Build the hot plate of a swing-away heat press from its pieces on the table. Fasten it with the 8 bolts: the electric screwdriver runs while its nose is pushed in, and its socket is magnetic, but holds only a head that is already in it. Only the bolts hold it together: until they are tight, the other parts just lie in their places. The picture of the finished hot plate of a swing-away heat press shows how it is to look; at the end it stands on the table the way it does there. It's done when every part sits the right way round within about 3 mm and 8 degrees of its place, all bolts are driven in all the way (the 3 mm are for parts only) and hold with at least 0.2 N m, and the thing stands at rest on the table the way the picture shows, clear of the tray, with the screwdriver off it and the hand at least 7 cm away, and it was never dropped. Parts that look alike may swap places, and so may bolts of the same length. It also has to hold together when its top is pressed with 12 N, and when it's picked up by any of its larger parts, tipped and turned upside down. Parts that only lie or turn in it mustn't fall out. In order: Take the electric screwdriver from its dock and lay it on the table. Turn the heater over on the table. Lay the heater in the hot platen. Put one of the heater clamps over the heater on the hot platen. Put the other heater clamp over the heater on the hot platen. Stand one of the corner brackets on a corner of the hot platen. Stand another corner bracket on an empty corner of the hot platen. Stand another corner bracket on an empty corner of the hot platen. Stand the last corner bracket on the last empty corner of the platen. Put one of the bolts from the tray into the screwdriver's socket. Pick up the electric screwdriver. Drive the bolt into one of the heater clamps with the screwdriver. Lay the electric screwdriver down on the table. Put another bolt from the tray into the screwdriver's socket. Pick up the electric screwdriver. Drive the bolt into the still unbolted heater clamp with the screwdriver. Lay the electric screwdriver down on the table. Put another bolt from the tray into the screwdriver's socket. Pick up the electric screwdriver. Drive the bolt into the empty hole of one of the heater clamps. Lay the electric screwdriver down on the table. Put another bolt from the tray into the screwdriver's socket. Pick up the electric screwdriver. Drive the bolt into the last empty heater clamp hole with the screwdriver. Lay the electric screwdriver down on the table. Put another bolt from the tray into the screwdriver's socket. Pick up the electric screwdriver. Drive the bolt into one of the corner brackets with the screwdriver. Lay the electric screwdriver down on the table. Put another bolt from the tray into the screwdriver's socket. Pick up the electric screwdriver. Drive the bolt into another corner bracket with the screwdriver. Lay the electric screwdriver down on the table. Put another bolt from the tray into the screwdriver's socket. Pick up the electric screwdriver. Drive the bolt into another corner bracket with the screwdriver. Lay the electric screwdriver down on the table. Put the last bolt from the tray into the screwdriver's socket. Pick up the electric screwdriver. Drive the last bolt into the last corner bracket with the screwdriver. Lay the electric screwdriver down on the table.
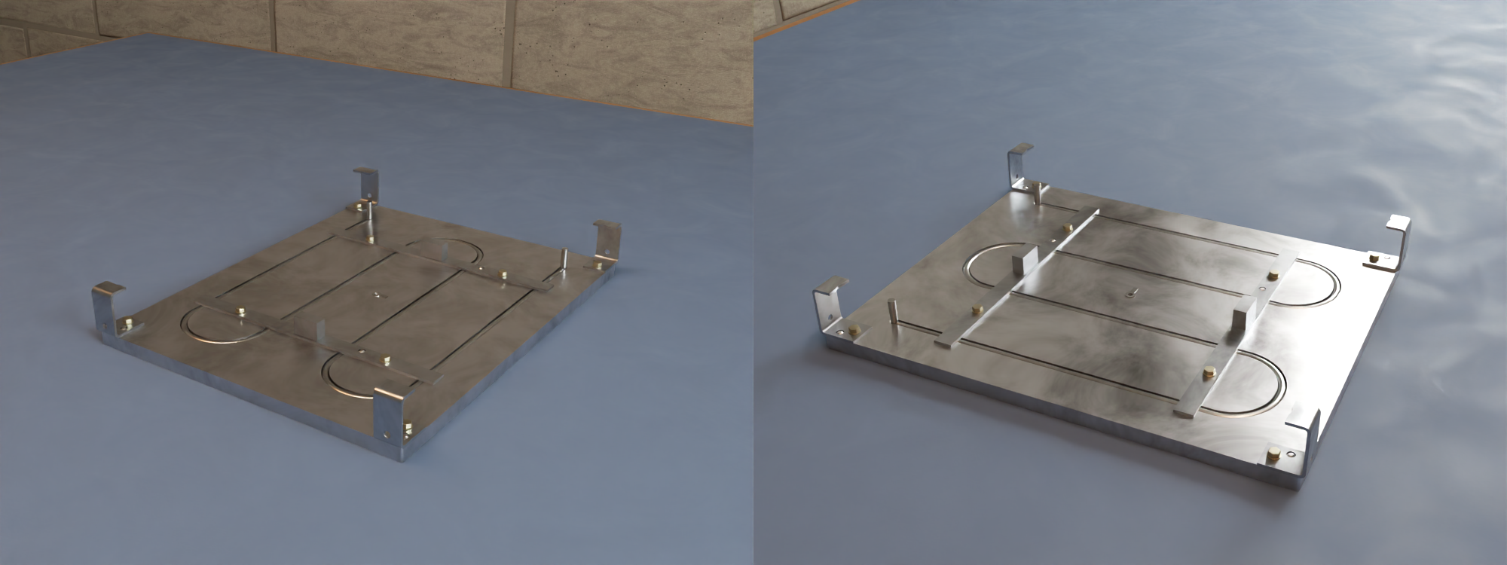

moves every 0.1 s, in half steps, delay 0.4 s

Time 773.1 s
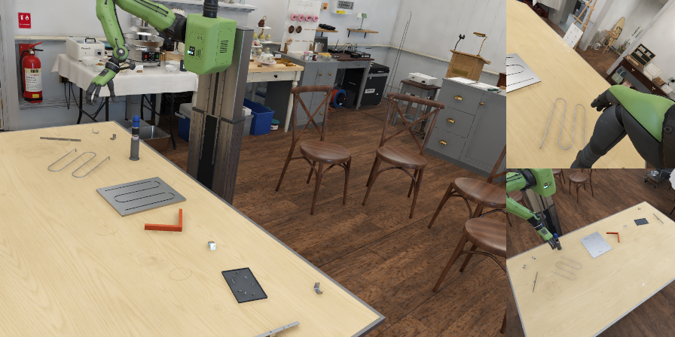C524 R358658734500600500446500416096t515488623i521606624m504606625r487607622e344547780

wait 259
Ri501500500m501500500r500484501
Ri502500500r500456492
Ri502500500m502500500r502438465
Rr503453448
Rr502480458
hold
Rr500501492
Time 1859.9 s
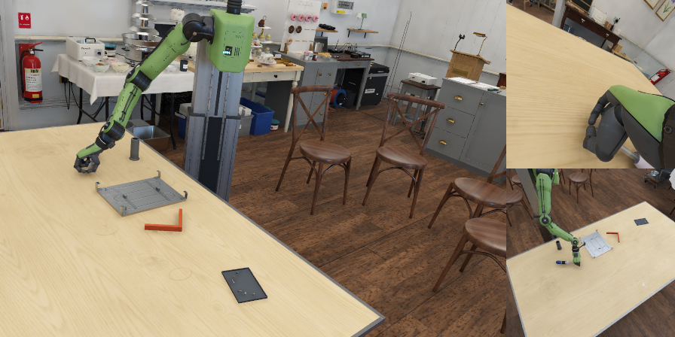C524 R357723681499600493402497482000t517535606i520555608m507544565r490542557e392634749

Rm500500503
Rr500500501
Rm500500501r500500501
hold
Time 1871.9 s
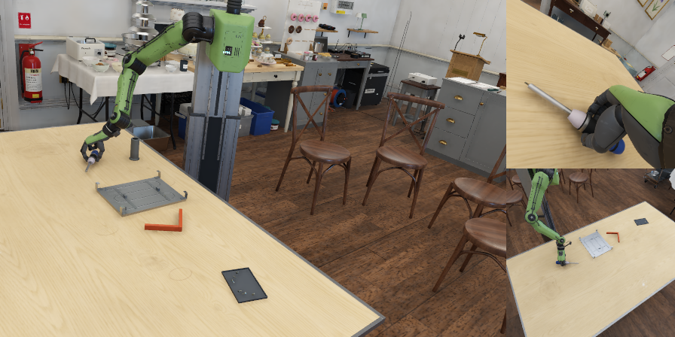C524 R354721716496600500401496487026t516529623i523570625m506570625r489543556e382621771

R502478502
R502490502
hold
hold
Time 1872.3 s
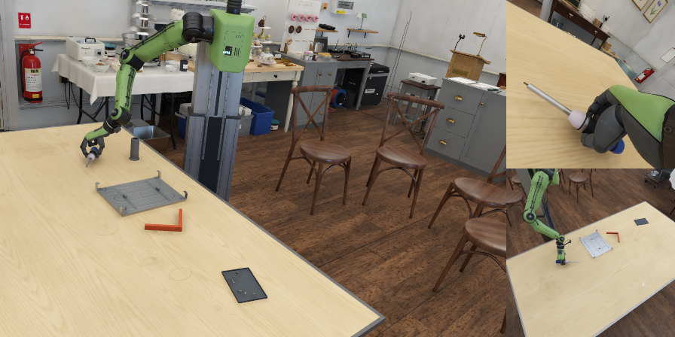C524 R353715716494600498401494486026t516529623i524570625m507570625r489543556e378615771

hold
Rt503524491
hold
hold
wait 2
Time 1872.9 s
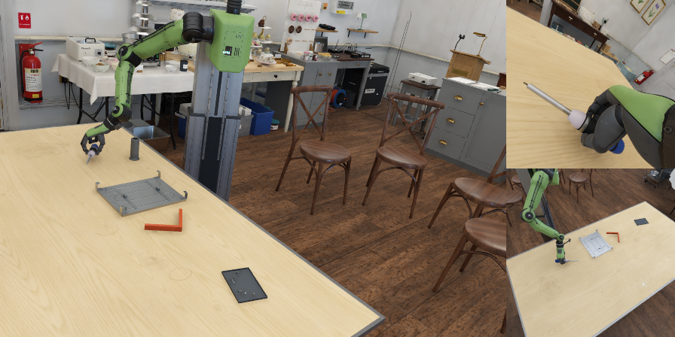C524 R353713716493600497401493485026t516529623i524570625m507570625r489543556e376612771

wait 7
Rm499486494
hold
hold
Rm499486495
Rt501525491
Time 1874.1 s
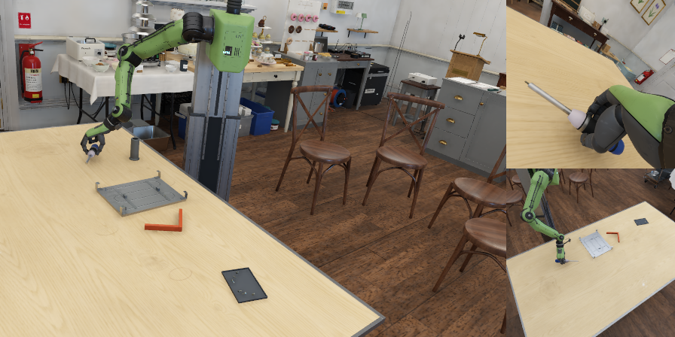C524 R353713716493600497401493485026t516529623i524570625m507569625r489543556e376613771

hold
hold
hold
Rt502525491
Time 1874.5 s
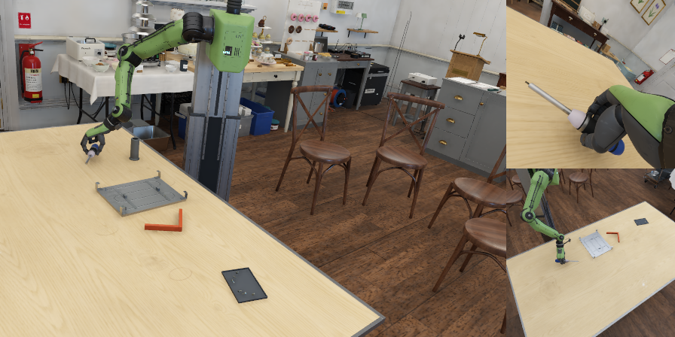C524 R353713716493600497401493485026t517529623i524570625m507569624r489543556e376613771

hold
hold
hold
hold
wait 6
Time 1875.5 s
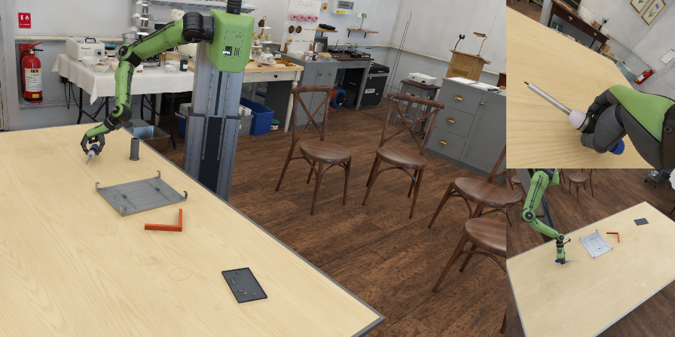C524 R353713716493600497401493485026t516529623i524570625m507569625r489543556e376613771

hold
hold
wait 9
R500496500
R500480502500500502500
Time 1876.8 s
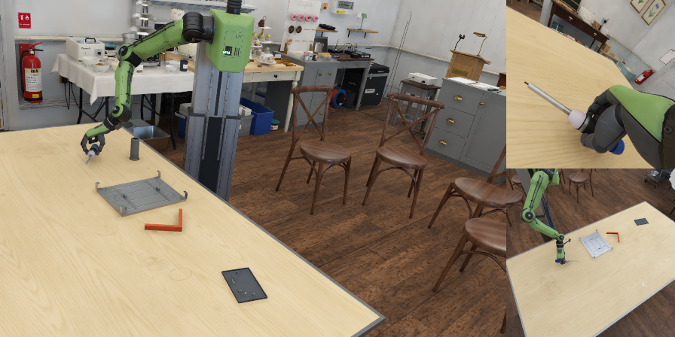C524 R353713716493600497401493485026t516529623i524570625m507569625r489543556e376613771

R502462502497498504500
R506460487499488504500
R512472468506476503500
R515484458510470502500
R517492462512466500500
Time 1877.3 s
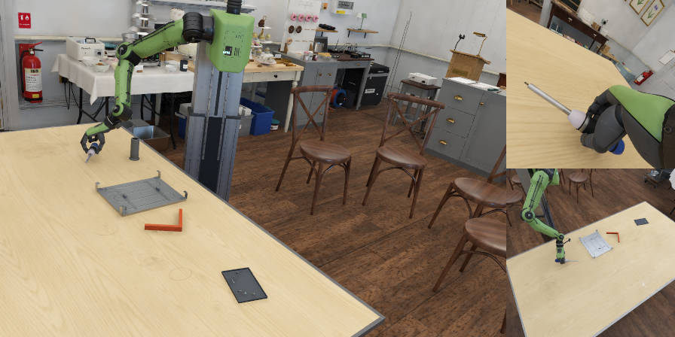C524 R353710716492600497401492485026t516529623i524570625m507569625r489543556e375611771

R518496467512464500500
R518496469512464500500
R518492467512466502500
R516490464511466504500
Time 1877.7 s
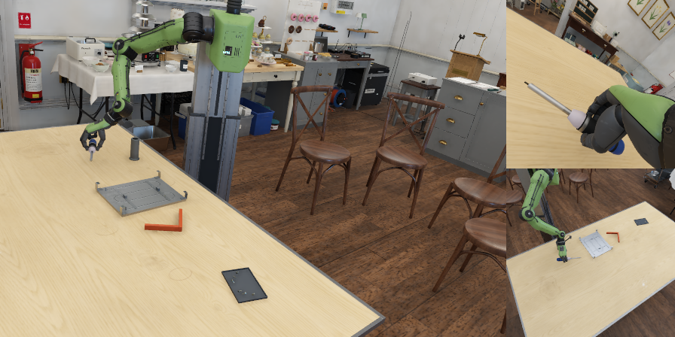C524 R355705710491600500406491468026t516529623i524570625m507569625r489543556e372606768

R516488464510464504500
R516488464510464504500
R518488465507464505500i498487497
R518488465507466505500
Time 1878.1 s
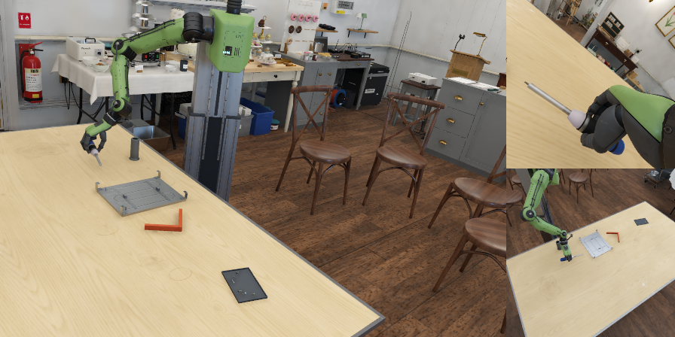C524 R358704703489599506417494445026t516529623i524569625m507569625r489543556e371605765

R518488467507466505500
R520488467507464507500
R520488467507464507500
R520486467505464507500
